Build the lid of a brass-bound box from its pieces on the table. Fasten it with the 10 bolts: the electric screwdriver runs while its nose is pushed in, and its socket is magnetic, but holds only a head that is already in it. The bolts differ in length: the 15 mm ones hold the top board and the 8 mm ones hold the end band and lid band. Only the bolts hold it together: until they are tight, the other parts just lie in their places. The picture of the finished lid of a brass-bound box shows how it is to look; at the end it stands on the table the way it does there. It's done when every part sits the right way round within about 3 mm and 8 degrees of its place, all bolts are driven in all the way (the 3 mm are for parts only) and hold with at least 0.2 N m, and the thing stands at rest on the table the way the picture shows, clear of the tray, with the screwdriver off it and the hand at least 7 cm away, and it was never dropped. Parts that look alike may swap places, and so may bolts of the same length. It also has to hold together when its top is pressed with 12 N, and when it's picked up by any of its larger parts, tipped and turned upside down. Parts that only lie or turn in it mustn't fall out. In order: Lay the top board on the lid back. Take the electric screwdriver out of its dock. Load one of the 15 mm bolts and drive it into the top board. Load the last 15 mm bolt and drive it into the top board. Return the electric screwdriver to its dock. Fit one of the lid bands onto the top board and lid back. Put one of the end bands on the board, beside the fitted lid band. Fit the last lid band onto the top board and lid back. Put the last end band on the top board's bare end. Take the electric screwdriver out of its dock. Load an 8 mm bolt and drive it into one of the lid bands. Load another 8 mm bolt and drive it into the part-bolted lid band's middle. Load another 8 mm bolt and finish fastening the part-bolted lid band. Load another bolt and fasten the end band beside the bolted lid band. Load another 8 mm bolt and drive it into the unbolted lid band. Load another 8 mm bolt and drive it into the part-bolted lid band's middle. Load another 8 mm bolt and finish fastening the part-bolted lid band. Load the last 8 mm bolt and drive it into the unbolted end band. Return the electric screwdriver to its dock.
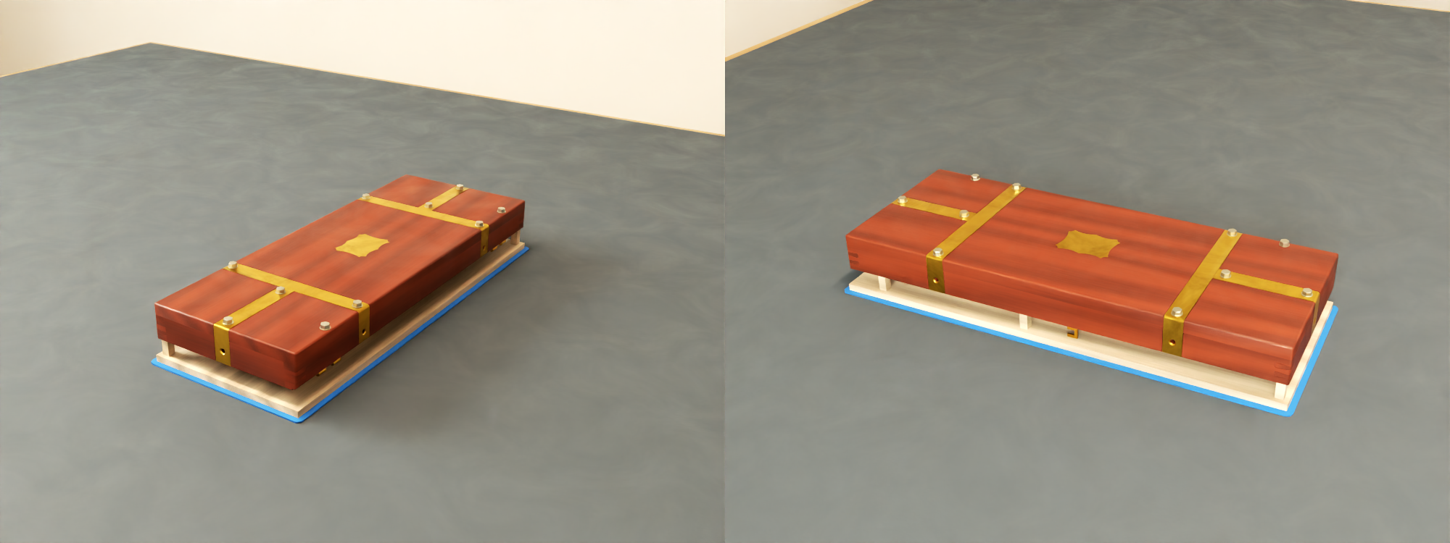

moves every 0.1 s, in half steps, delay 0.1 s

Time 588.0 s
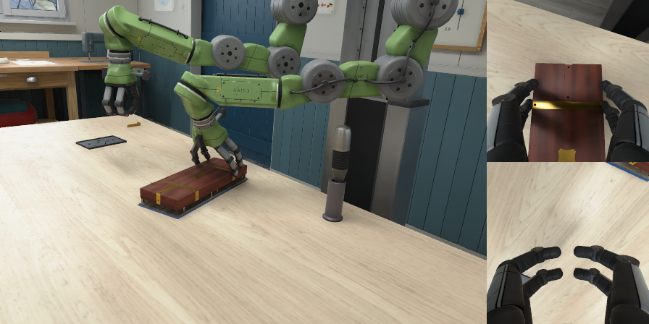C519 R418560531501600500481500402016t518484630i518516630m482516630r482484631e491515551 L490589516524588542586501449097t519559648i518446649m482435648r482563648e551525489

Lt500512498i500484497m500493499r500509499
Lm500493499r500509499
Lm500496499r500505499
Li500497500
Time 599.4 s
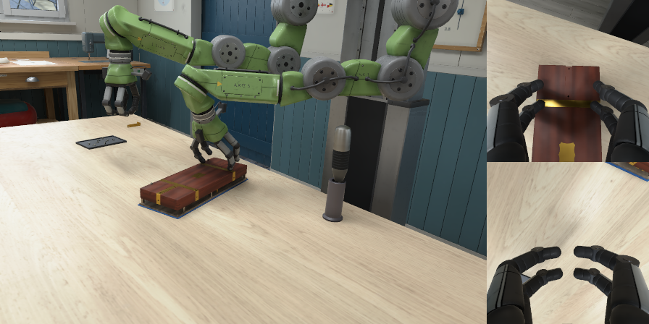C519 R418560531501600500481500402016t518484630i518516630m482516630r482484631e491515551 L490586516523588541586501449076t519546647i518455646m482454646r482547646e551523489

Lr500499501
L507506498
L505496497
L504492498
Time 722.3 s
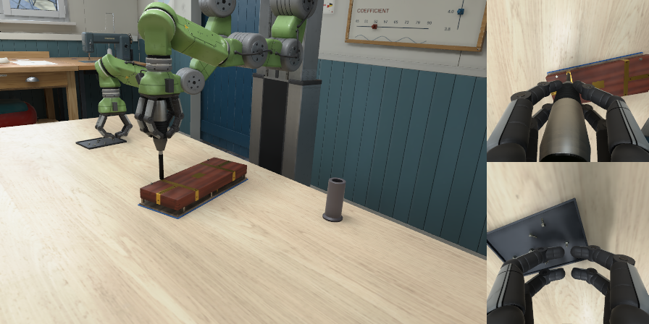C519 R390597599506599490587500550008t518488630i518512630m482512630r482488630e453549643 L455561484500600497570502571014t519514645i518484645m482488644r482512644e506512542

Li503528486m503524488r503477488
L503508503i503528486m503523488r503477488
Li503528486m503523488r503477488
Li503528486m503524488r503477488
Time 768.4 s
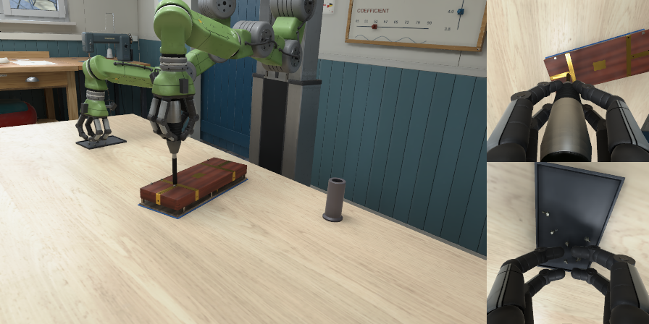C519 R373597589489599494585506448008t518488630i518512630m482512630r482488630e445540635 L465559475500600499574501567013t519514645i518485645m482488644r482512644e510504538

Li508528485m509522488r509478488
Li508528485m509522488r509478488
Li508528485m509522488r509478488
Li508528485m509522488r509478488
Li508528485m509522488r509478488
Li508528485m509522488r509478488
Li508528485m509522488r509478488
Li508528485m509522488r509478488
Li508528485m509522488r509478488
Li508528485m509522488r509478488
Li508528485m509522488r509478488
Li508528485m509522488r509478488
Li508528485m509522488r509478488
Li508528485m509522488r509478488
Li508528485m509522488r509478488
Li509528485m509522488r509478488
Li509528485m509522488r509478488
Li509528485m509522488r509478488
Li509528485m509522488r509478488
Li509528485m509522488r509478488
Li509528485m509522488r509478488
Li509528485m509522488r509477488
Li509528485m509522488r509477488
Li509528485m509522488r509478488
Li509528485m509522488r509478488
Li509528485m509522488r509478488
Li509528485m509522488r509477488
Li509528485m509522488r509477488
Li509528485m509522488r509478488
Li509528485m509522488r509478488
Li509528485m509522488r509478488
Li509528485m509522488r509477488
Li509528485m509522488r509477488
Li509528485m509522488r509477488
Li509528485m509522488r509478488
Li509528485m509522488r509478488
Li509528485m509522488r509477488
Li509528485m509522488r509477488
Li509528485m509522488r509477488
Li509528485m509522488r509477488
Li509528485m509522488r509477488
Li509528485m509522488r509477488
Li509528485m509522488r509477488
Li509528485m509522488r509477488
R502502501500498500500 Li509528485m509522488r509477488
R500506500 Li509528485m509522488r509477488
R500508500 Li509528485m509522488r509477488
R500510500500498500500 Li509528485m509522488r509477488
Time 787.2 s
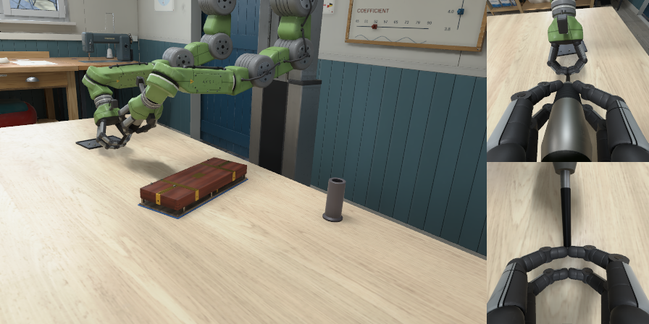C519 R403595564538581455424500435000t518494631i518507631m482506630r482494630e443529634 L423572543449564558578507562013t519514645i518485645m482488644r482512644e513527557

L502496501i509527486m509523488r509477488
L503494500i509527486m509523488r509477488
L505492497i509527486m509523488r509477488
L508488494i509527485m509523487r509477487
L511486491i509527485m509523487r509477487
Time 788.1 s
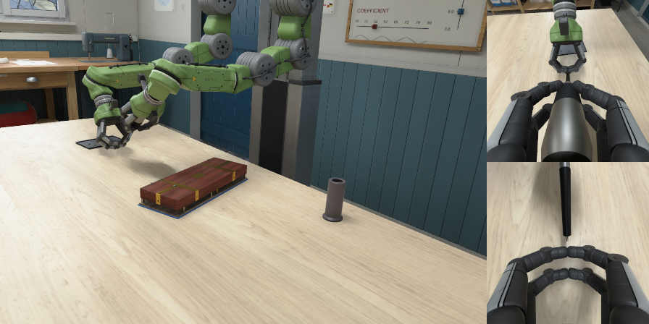C519 R403595564538581455424500435000t518494630i518505630m482506630r482494630e443529634 L425569540449564558578506562013t519514645i518485645m482488644r482512644e514526556

Li509527486m509523488r509477487
Li509527486m509523488r509477487
Li509527486m509523488r509477487
Li509527486m509523488r509477487
Li509527486m509523488r509477487
Li509527486m509523488r509477487
Li509527486m509523488r509477487
Li509527486m509523488r509477487
Li509527486m509523488r509477487
Li509527486m509523488r509477487
Li509527486m509523488r509477487
Li509527486m509523488r509477487
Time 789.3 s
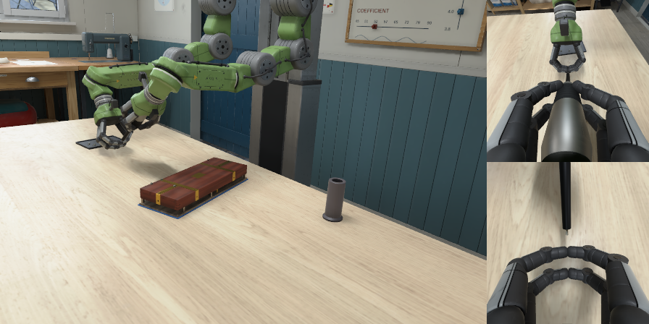C519 R403595564538581455424500435000t518494630i518505630m482506630r482494630e443529634 L426568539449564558578506562013t519514645i518485645m482488644r482512644e514526555

Li509527486m509523488r509477487
Li509527486m509523488r509477487
Li509527486m509523488r509477487
Li509527486m509523488r509477487
Li509527486m509523488r509477487
Li509527486m509523488r509477487
Li509527486m509523488r509477487
Li509527486m509523488r509477487
Li509527486m509523488r509477487
Li509527486m509523488r509477487
Li509527486m509523488r509477487
Li509527486m509523488r509477487
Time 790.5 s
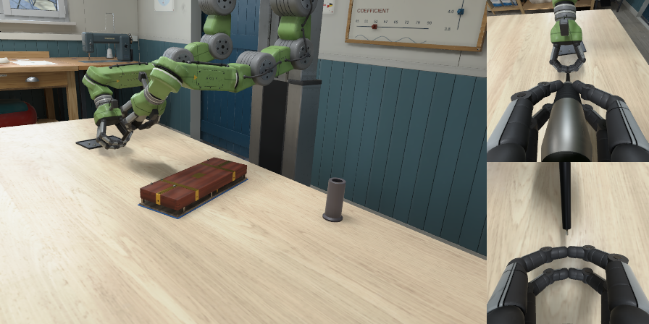C519 R403595564538581455424500435000t518494630i518505630m482506630r482494630e443529634 L426568539449564558578506562013t519514645i518485645m482488644r482512644e514526555

Li509527486m509523488r509476487
Li509527486m509523488r509476487
Li509527486m509523488r509476487
Li509527486m509523488r509477487
Li509527486m509523488r509477487
Li509527486m509523488r509476487
Li509527486m509523488r509476487
Li509527486m509523488r509476487
Li509527486m509523488r509476487
Li509527486m509523488r509476487
Li509527486m509523488r509476487
Li509527486m509523488r509476487
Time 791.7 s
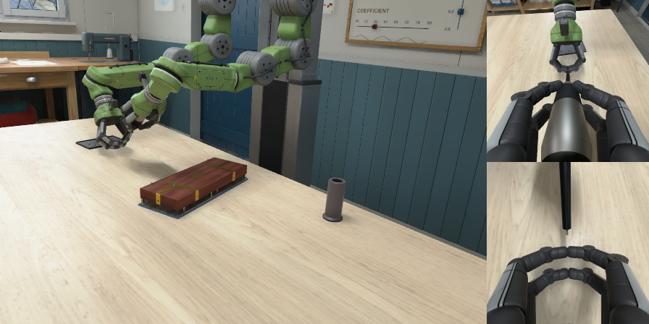C519 R403595564538581455424500435000t518494630i518505630m482506630r482494630e443529634 L426568539449564558578506562013t519514645i518485645m482488644r482512644e514526555

Li509527486m509523488r509476487
Li509527486m509523488r509476487
Li509527486m509523488r509476487
Li509527486m509523488r509476487
Li509527486m509523488r509476487
Li509527486m509523488r509476487
Li509527486m509523487r509476486
Li509527486m509523487r509476486
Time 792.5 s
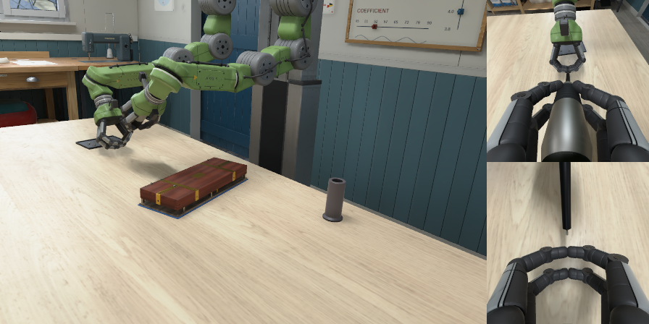C519 R403595564538581455424500435000t518494630i518505630m482506630r482494630e443529634 L426568539449564558578506562013t519514645i518485645m482488644r482512644e514526555

Li509527486m509523488r509476487
Li509527486m509523488r509476487
Li509527486m509523488r509476487
Li509527487m509523488r509476487
Li509527487m509523488r509476487
Li509527486m509523487r509476486
Li509527486m509523488r509476487
Li509527486m509523488r509476487
Li509527486m509523488r509476487
Li509527486m509523488r509476487
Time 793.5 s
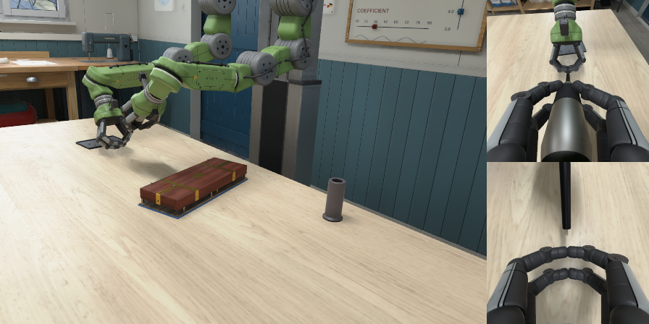C519 R403595564538581455424500435000t518494630i518505630m482506630r482494630e443529634 L426568539449564558578506562013t519514645i518485645m482488644r482512644e514526555

Li509527486m510523488r509476487
Li509527486m510523488r509476487
Li509527486m510523488r509476487
Li509527486m510523488r509476487
Li509527486m510523488r509476487
Li509527486m510523488r509476487
Li509527486m510523488r509476487
Li509527486m510523488r509476487
R502498504500502500500 L503496500i509527486m510523488r509476487
R499488507504508498500t500500499i500500499m500499499r500501499 L507488495i509527486m510523488r509476487
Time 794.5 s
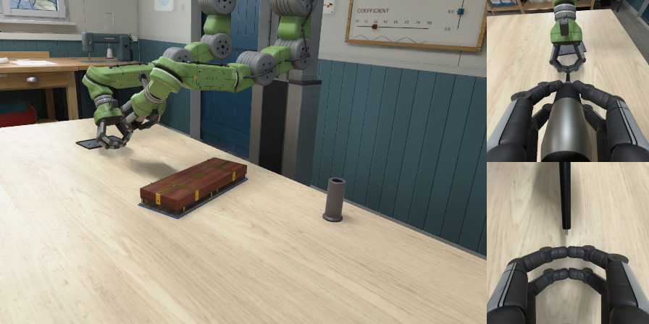C519 R403595564538581455424500435000t518494630i518505630m482506630r482494630e443529634 L426568539449564558578506562013t519514645i518485645m482488644r482512644e514526555

R494476513511516496500t500496500i500503500m500503500r500498500 L512476489498500499500i509527486m510523488r509476487
R488456524522530493500t500494500i500506500m500505500r500495500 L521460476495500496500i509527486m510523488r509476487
R484440534533544489500t500494501i500506501m500505500r500495500 L529446464492500493500i509527486m510523488r509476487
R479438540540556487500 L538436453491500492500i509527486m510523488r509476487
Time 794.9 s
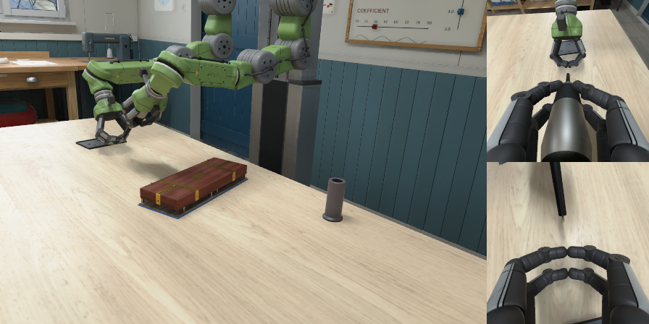C519 R401590567535584458416508446001t518491630i518508630m482508630r482492630e444527635 L428563536450565557578506562013t519514645i518485645m482488644r482512644e514523555

R475448547543562487500 L545434449491500492500i509527486m510523488r509476487
R474470549543564490500 L550442443489500491500i509527486m510523488r509476487
R472486547543566493500 L554454438488502490500i509527486m510523488r509476487
R472494545541570496500e493482496 L556468432488502490500i509527486m510523488r509476487
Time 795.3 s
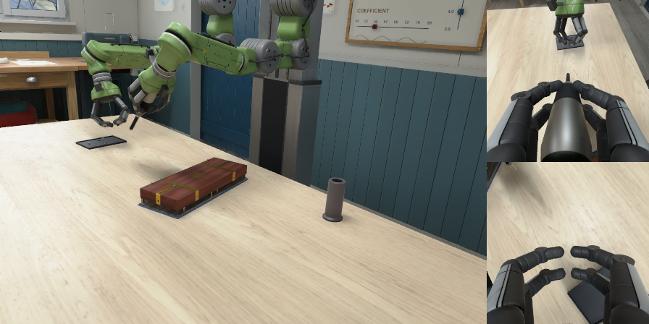C519 R396580577527592470404525493008t518488631i518512630m482512630r482488630e445518636 L437551525454572552578506562013t519514645i518485645m482488644r482512644e515515551

R472496545538570499500e497496497 L560480428486500488500i509527486m510523488r509476487
R474498546536570502500 L563488425486500488500i509527486m510523488r509476487
R475500544536572505500e497500497 L561494423485500487500i509527486m510523488r509476487
R475512544533572508500 L561494423485500487500i509527486m510523488r509476487
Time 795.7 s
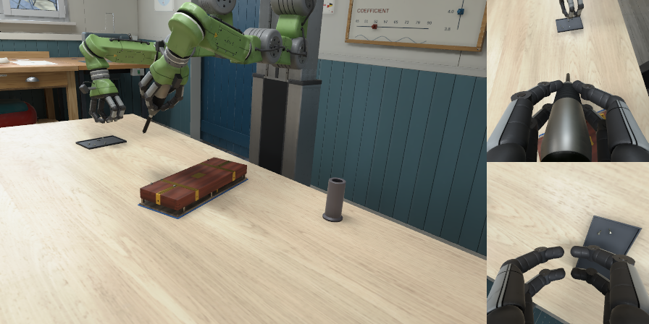C519 R389580587517598486416522549008t518488631i518512630m482512630r482488630e444516636 L449547509460580545579505561013t519514645i518485645m482488644r482512644e517508544

R473528543531572511500e497514497 L561496423485500487500i509527486m510523488r509476487
R473546543528570514500 L561496423485500487500i509527486m510523488r509476487
R476560540525566514500 L563500427485500487500i509527486m510523488r509476487
R480558533519552514500 L562502429486500488500i509527486m510523488r509476487
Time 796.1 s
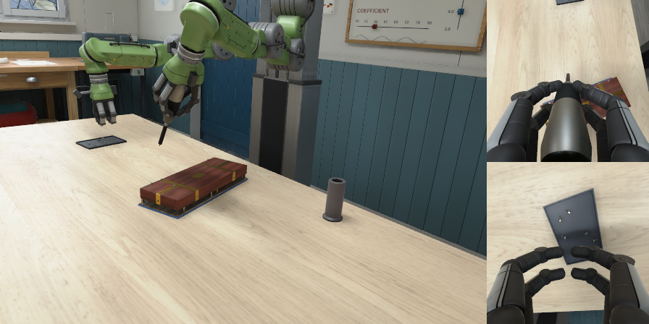C519 R383586597508600503453501588008t518488631i518512630m482512630r482488630e444518636 L462547492468587536579504561013t519514645i518485645m482488644r482512644e518505536

R486552522514534512500 L563510427486500488500i509527486m510523488r509476487
R494536513508518507500 L563514427484500488500i509527486m510523488r509476487
R500518506 L559518432484500488500i509527486m510523488r509476487
R500506503 L550520443488500490500i509527486m510523488r509476487
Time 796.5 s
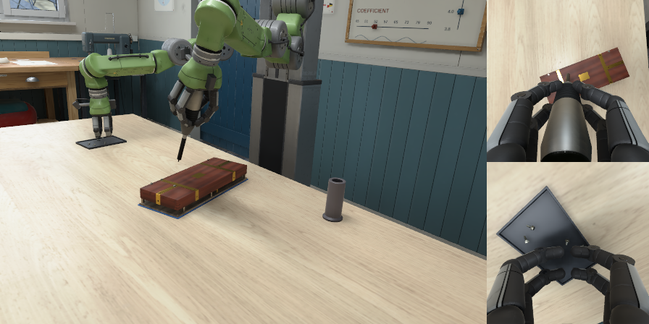C519 R380596602503599512480488597008t518488631i518512630m482512630r482488630e442521634 L476549475475593528580503560013t519514645i518485645m482488644r482512644e520504529

R502502501499500502500 L539522452491500492500i509527486m509523488r509476487e504508474
L522524471491500495500i509527486m509523488r509476487
R502500504 L512522489i509527486m509523488r509476487
L504516498i509527486m509523488r509476487
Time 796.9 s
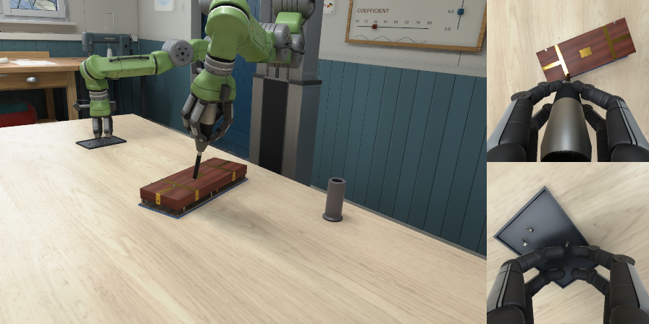C519 R380597601502599512481488598008t518488631i518512630m482512630r482488630e442522635 L484555464481596522580503560013t519514645i518485645m482488644r482512644e521506523

L502510501i509527486m509523488r509476487
L500504503i509527486m509523488r509476487
Li509527486m509523488r509476487
Li509527486m509523488r509476487
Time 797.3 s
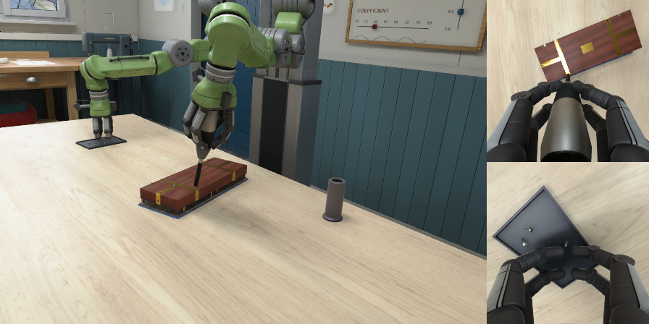C519 R380597602502599512481488597008t518488631i518512630m482512630r482488630e443522635 L485559464481596520580503560013t519514645i518485645m482488644r482512644e521508523

Li509527486m509523488r509476487
Li509527486m509523488r509476487
Li509527486m509523488r509476487
Li509527486m509523488r509476487
Li509527486m509523488r509476487
Li509527486m509523488r509476487
Li509527486m509523488r509476487
Li509527486m509523488r509476487
Li509527486m509523488r509476487
Li509527486m509523488r509476487
Li509527486m510523488r509476487
Li509527486m510523488r509476487
Li509527486m510523488r509476487
Li509527486m510523488r509476487
Li509527486m510523488r509476487
Li509527486m510523488r509476487
Li509527486m510523488r509476487
Li509527486m510523488r509476487
Li509527486m510523488r509476487
Li509527486m510523488r509476487
Li509527486m510523488r509476487
Li509527486m510523488r509476487
Li509527486m510523488r509476487
Li509527486m510523488r509476487
Li509527486m510523488r509476487
Li509527486m510523488r509476487
Li509527486m510523488r509476487
Li509527486m510523488r509476487
Li509527486m510523488r509476487
Li509527486m510523488r509476487
L502496504i509527486m510523488r509476487
L500498506i509527486m510523488r509476487
L500500506i509527486m510523487r509476486
L502500504i509527486m510523487r509476486
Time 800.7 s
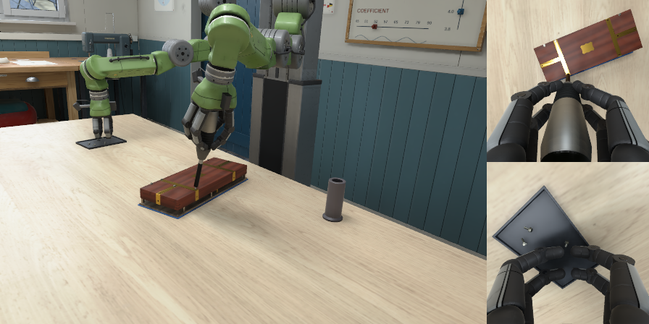C519 R380598602502599512481488597008t518488631i518512630m482512630r482488630e443522635 L484559464481596520580503560013t519514645i518485645m482488644r482512644e521509524

L502500504i509527486m510523488r509476487
L500500503i509527486m509523488r509476487
Li509527486m510523488r509476487
L502496501i509527486m510523488r509476487
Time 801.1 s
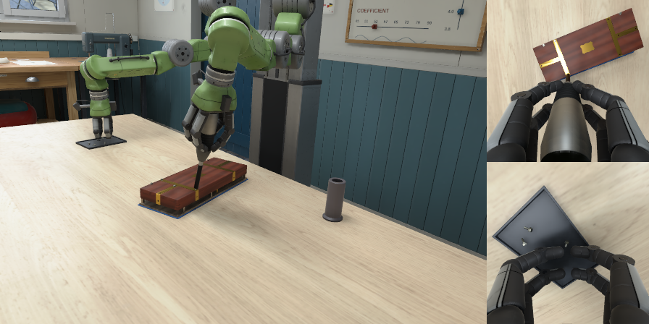C519 R380598602502599512481488597008t518488631i518512630m482512630r482488630e443522635 L484560464481596520580503560013t519514645i518485645m482488644r482512644e521510524

L503496500i509527486m510523488r509476487
L503496500i509527486m510523488r509476487
L496494507494500495500i509527486m510523487r509476486
L489492519486500488500i509527486m510523487r509476486
